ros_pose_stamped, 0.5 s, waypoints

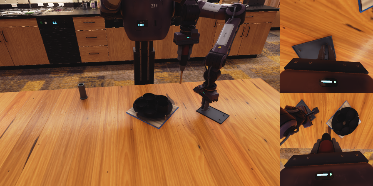R 414 151 1063, 0 0 -100, 12 -99 0, 37. L 479 284 784, 0 0 -100, -95 -31 0, 10. Base. Camera 1251 -133 1420, -83 6 -55, 8 100 -1
right_pose: {position: {x: 0.4135, y: 0.1511, z: 1.0634}, orientation: {x: 0.998, y: 0.058, z: -0.002, w: 0.002}}
right_gripper: {position: 0.0375}
left_pose: {position: {x: 0.4786, y: 0.2837, z: 0.7841}, orientation: {x: 0.809, y: -0.588, z: 0.000, w: 0.001}}
left_gripper: {position: 0.0095}
base: {forward: 0.0000, left: 0.0000, turn_left: 0.000}

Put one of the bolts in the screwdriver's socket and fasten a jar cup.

right_pose: {position: {x: 0.4135, y: 0.1511, z: 1.0646}, orientation: {x: 0.998, y: 0.058, z: -0.002, w: 0.001}}
right_gripper: {position: 0.0275}
left_pose: {position: {x: 0.4784, y: 0.2842, z: 0.7740}, orientation: {x: 0.809, y: -0.588, z: 0.000, w: 0.001}}
left_gripper: {position: 0.0000}
base: {forward: 0.0000, left: 0.0001, turn_left: 0.000}
